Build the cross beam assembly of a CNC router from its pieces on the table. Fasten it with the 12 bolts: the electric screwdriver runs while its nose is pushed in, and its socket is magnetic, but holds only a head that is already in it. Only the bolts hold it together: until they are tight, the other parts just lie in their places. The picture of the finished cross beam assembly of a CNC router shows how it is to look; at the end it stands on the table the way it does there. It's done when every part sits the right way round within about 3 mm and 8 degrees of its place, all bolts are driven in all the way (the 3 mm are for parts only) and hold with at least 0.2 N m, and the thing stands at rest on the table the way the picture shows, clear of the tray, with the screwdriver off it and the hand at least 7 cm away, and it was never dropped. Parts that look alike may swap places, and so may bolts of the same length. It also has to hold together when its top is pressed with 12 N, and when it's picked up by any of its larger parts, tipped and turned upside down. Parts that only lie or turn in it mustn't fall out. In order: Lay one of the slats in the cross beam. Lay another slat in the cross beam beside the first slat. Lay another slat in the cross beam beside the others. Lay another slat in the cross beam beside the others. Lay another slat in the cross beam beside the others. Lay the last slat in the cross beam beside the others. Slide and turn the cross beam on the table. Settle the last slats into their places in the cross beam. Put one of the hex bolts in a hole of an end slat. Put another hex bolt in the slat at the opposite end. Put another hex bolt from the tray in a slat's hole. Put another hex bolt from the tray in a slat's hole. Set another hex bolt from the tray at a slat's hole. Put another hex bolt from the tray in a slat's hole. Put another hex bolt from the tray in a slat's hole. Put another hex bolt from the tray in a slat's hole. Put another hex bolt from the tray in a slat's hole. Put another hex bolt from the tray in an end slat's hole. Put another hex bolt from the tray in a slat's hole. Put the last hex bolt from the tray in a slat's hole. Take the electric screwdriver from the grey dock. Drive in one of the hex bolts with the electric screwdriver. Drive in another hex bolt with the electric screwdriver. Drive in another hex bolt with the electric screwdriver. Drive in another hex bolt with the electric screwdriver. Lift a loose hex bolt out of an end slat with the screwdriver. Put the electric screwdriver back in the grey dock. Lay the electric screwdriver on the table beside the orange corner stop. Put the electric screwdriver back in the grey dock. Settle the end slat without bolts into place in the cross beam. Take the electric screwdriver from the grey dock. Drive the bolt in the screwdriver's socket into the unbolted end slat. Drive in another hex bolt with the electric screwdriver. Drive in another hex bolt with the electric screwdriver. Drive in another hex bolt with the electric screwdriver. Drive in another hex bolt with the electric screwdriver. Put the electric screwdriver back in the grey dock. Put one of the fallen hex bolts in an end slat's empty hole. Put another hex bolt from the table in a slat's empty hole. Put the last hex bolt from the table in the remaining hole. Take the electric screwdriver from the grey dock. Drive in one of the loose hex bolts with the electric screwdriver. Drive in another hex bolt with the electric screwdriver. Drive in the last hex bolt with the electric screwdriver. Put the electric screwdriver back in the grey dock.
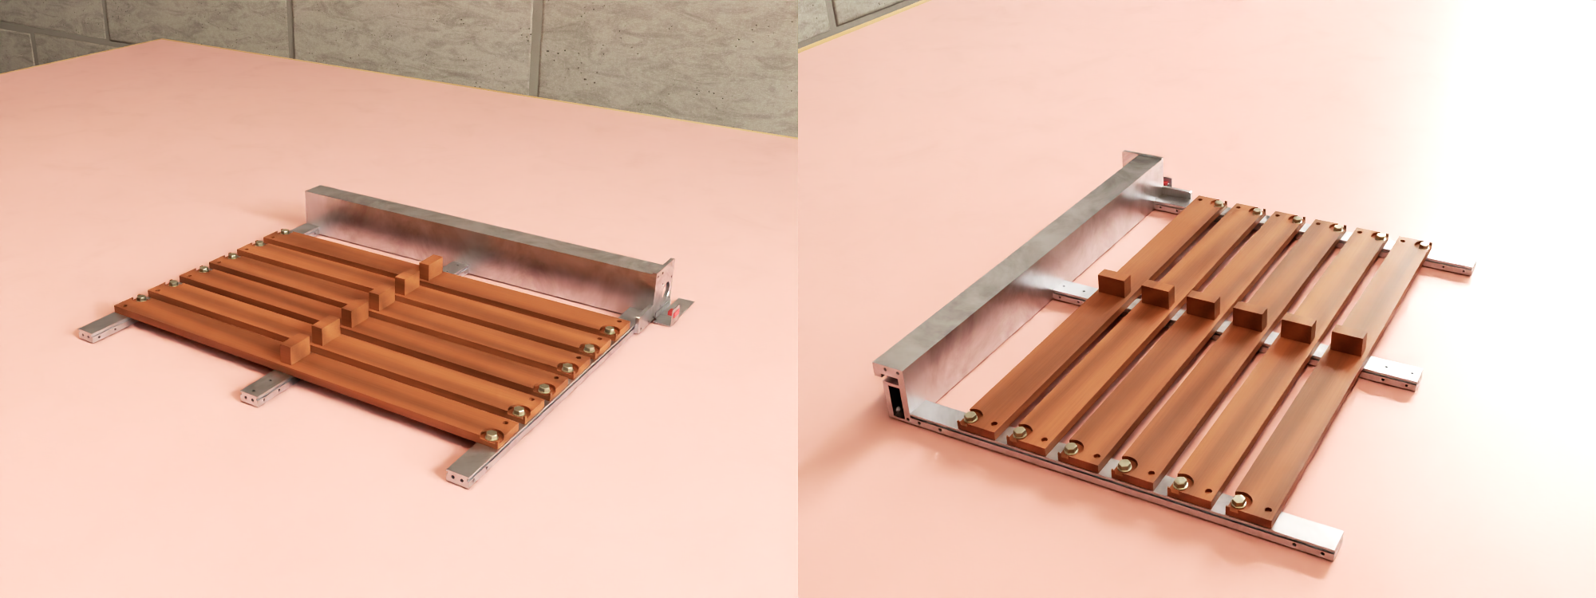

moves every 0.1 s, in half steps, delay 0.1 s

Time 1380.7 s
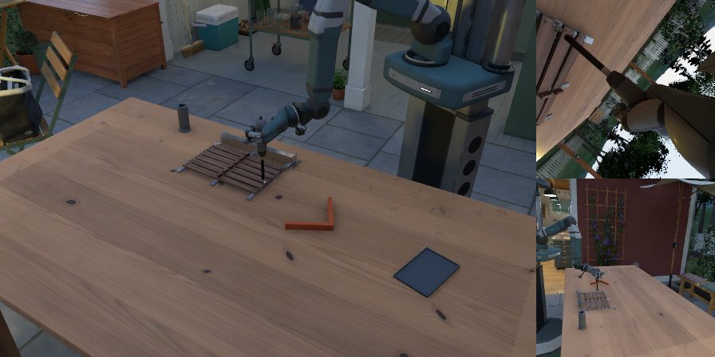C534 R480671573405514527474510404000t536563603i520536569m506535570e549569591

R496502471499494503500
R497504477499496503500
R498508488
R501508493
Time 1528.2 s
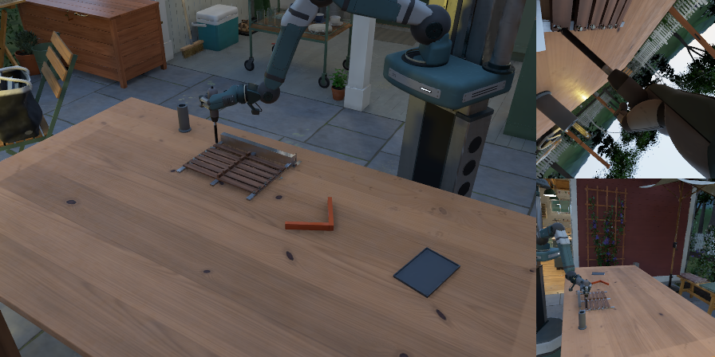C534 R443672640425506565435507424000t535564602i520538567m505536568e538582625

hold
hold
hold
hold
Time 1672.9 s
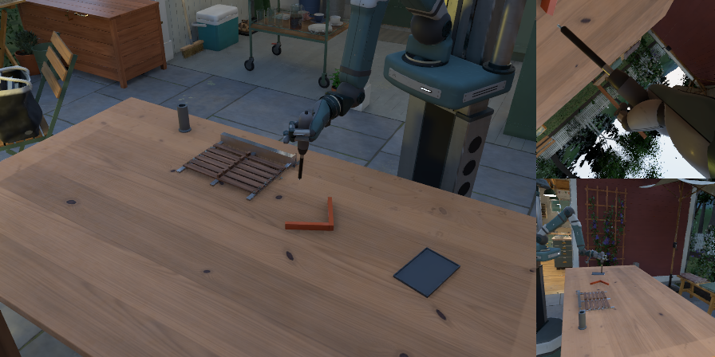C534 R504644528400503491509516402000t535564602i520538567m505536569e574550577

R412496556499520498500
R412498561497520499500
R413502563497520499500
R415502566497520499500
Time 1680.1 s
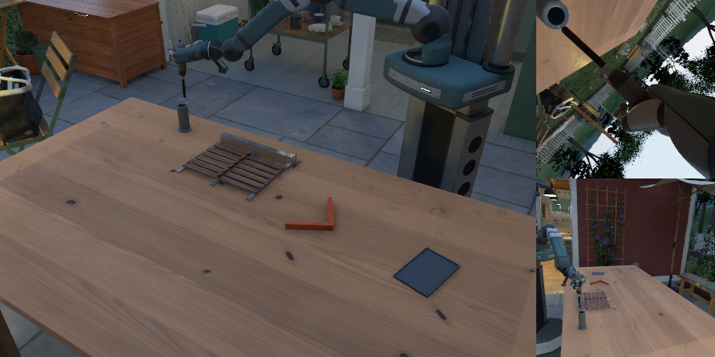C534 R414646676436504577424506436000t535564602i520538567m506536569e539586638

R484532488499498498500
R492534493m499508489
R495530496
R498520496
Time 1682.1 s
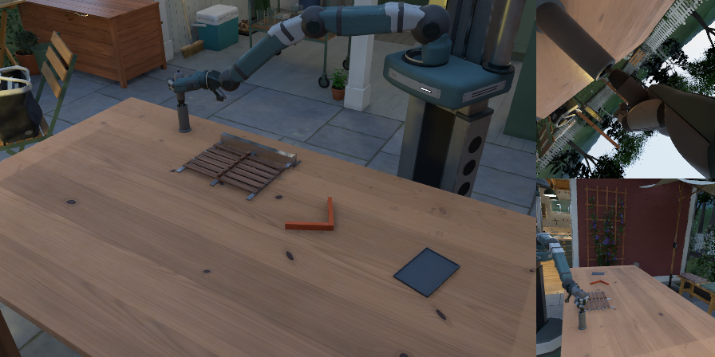C534 R412671674435504576424506435000t535564602i520538567m506536569e537610638

hold
hold
hold
R501500497
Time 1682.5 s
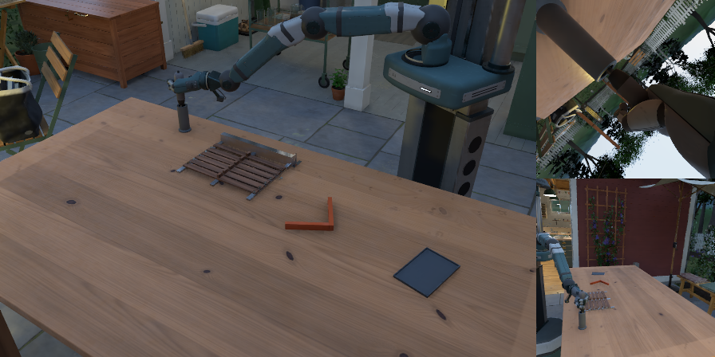C534 R412671674435504576424506435000t535564602i520538567m506536569e537611638

R502502499
R500504500
R500504500m499508489
R500504500
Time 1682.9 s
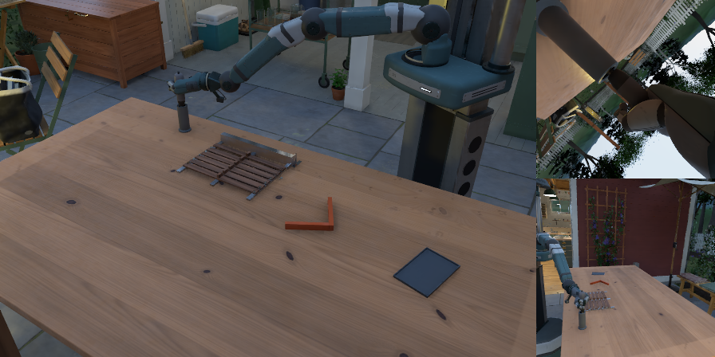C534 R412672674435504576424506435000t535564602i520538567m506536569e537611638

R500504500
R500504500
R502506499
R502504499
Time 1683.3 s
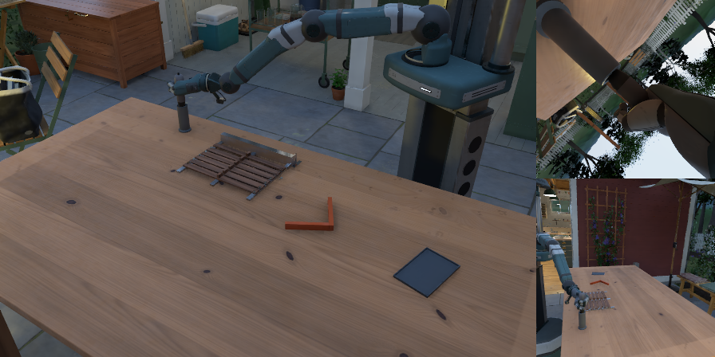C534 R412673674435504576424506435000t535564602i520538567m505536569e537613638

hold
Rm501508489
hold
hold
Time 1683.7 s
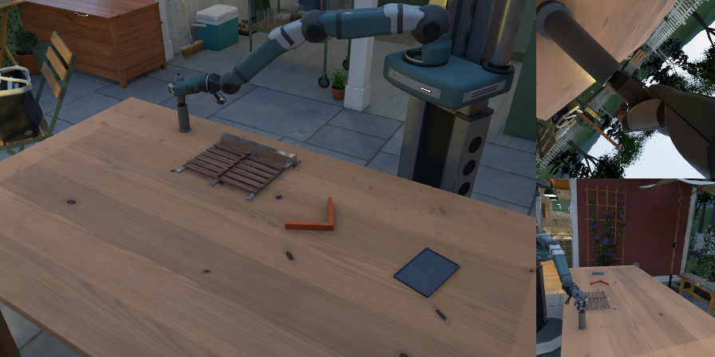C534 R412674674435504576424506435000t535564602i520538567m505536569e537613638

hold
R500502500500500500500i500501499m500501498
Rt499494506i500497513m500501503
Rt498474519i501506539m500506524
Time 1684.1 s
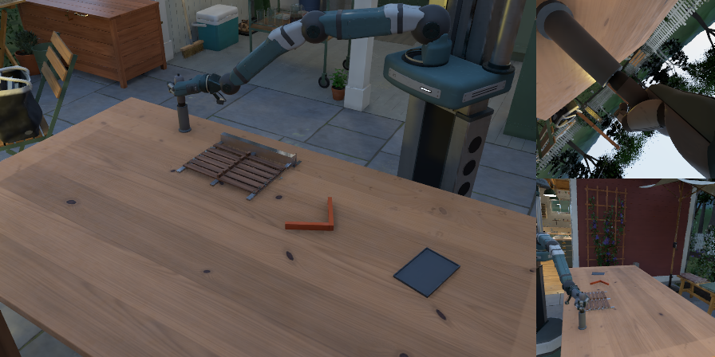C534 R412674674435503576424507435000t535564603i520538569m505535570e537614638

Rt489446523i502538556m499535549
Rt485443515i504563543m499556548
Rt486456504i501556517m499561529
Rt489473496i498534498m500533507
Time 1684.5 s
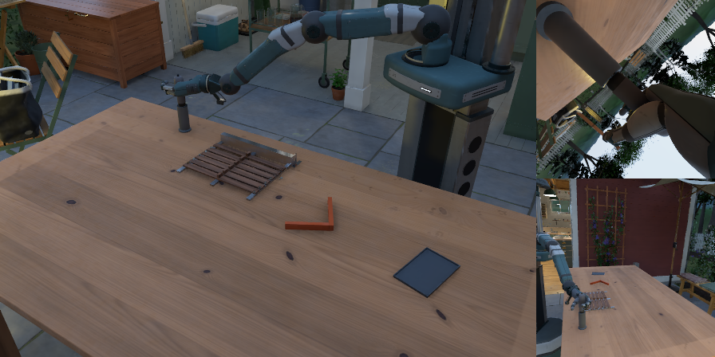C534 R412674674435504576424506435056t524509627i523584628m504577623e537614638

Rt493485496i498513497m500518499
Rt496491497i499506498m500509499
hold
R501498497t500509501i500493501m500493500
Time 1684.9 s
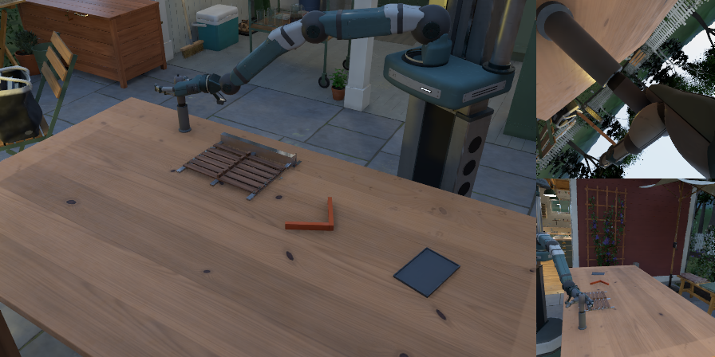C534 R412674674435504576424506435096t515489623i521605624m504605625e537614638

R511498487497498499500t500516502i500484501m500488500
R522498472494498497500t500509501m500488500
R535498456488496495500t500506500i500496500m500495500
R548498445484496491500t500503500i500498500m500495500
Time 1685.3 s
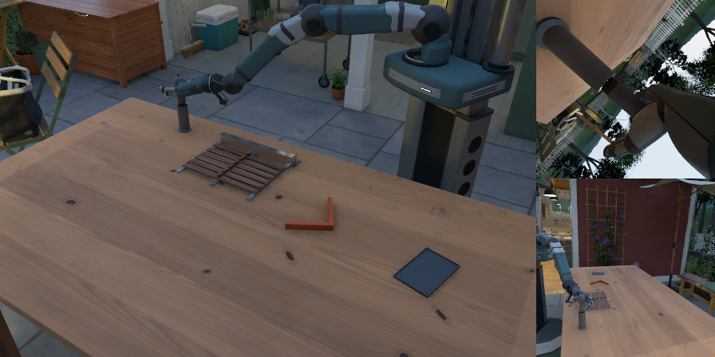C534 R415674670434507575425505434076t515501624i521590625m504594625e536608637

R555498438480496488500t500503500i500497500m500499500
R554498437479496486500t500507501i500493500m500498500
R547500440480496488500t500512500i500492500m500496500
R540502449484496491500t500499500i500502500m500498500
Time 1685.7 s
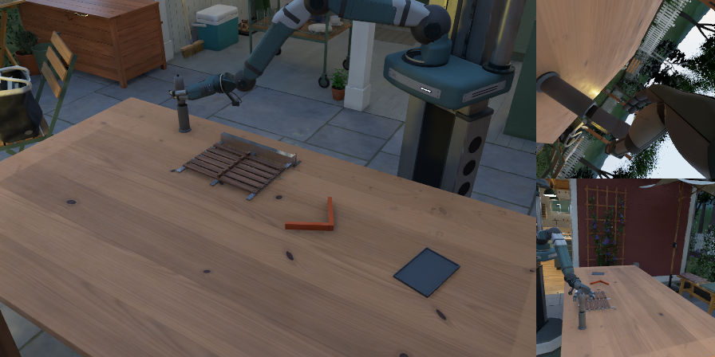C534 R427674656433523571428502431067t515506625i521586625m504591625e537591632

R533504460489496492500t500496499
R525504471
R514504483496498497500
R503502494t500499500
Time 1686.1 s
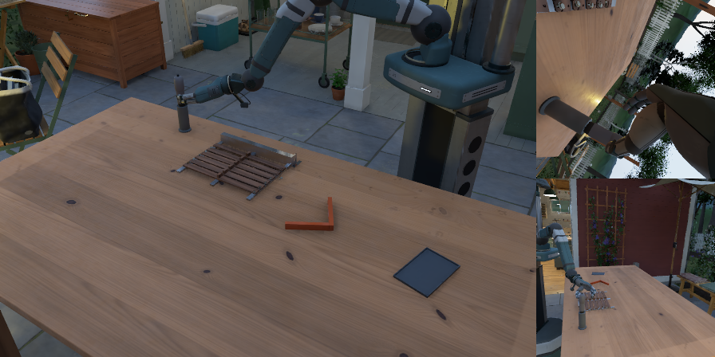C534 R433675648433531567429500429069t515505624i521589625m504589625e539583629

hold
hold
hold
hold
hold
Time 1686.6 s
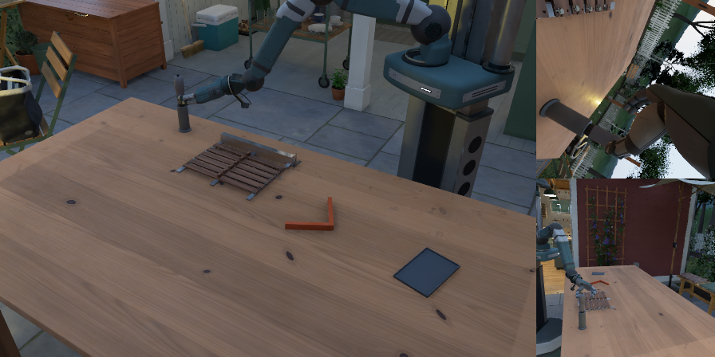C534 R433675648433532567429500429070t515504624i521589625m504589625e539583628

hold
hold
hold
hold
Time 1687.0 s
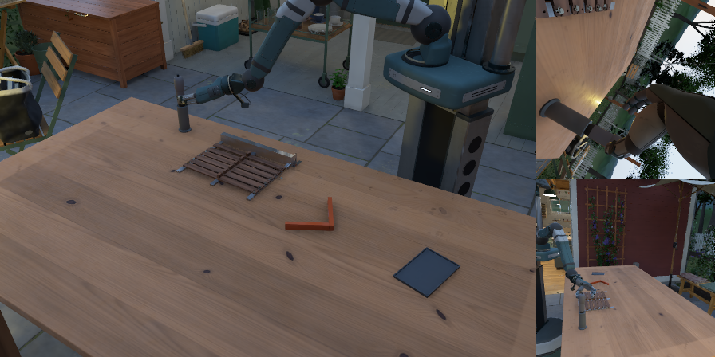C534 R433675648433532567429500429070t515504624i521589625m504589625e539583628

hold
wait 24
R497502504
R487508514500502500500
R476512527500504500500
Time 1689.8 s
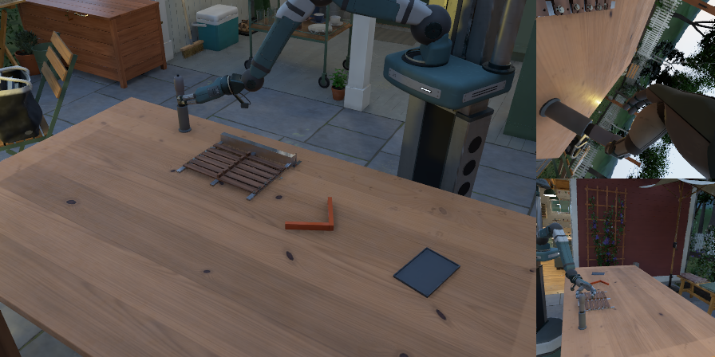C534 R432675649433532567429500429070t515504624i521589625m504589625e539583628

R466514539500504500500
R462512543500506500500
R465508540
R471504531500504500500
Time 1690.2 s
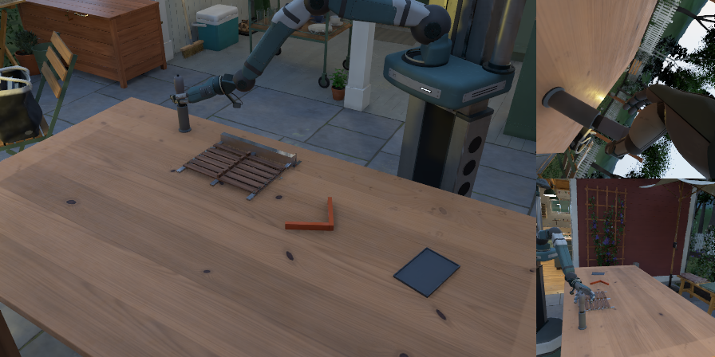C534 R425678657436532570426500432070t515504624i521589625m504589625e537591632

R479500525
R486500517500502500500
hold
hold
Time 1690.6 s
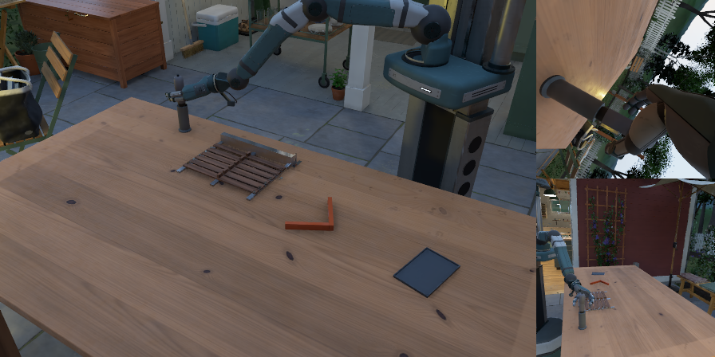C534 R421679662437532571425500434070t515504624i521589625m504589625e537596634

hold
R500498500
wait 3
Rt500506500i500495500m500495500
hold
Rt500506500i500495500m500495500
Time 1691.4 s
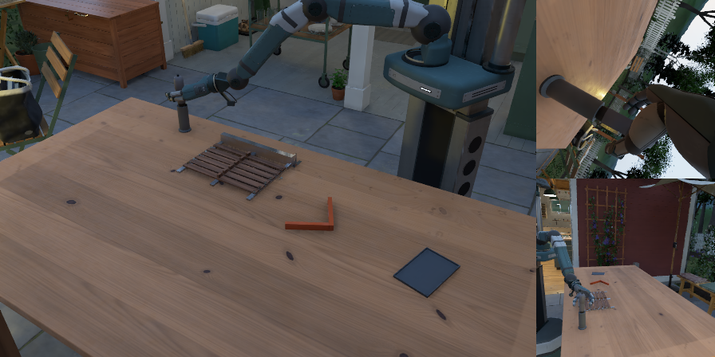C534 R421678662437532571425500434068t515505624i521588625m504588625e537596634

Rt500505500i500495500m500495500
Rt500504500i500495500m500495500
Rt500504500i500495500m500495500
Rt500504500i500495500m500495500
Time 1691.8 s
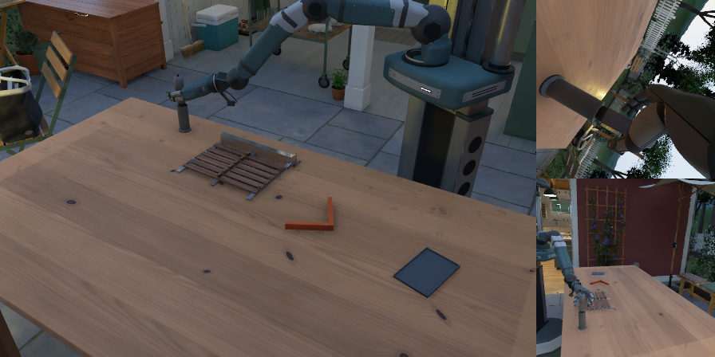C534 R421678662437532571425500434054t515512624i521581625m504581625e537596634

Rt500504500i500495500m500495500
Rt500504500i500495500m500495500
Rt500504500i500495500m500495500
Rt500504500i500495500m500495500
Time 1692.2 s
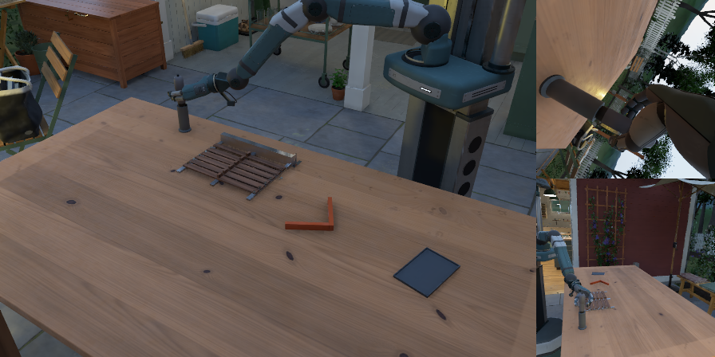C534 R421678662437532571425500434042t515518624i521574625m505574625e537596634

Rt500504500i500495500m500495500
Rt500504500i500495500m500495500
Rt500504500i500495500m500495500
Rt500504500i500495500m500495500
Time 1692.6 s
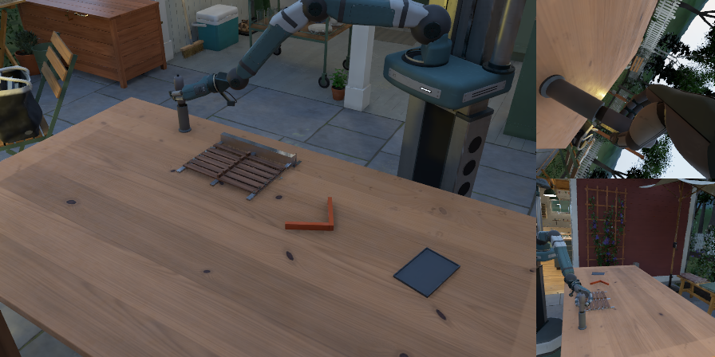C534 R421678662437532571425500434032t515522624i521569625m505569625e537596634

Rt500504500i500495500m500495500
Rt500504500i500494500m500495500
Rt500499500i500500499m500497500
Rt500509498i500494498m500498499
